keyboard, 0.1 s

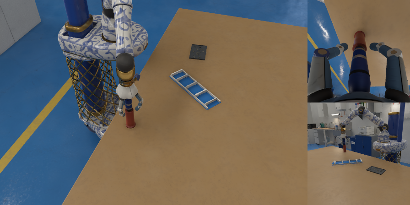R -126 937 905, -3 100 -1, 54 1 -84, 61, tips 0 -38 147, 34 19 147, -33 19 147. Base. Camera 1056, -1 71 71, 100 1 0

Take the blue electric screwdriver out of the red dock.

> x9 thumb 0 1 0 middle 1 -1 0
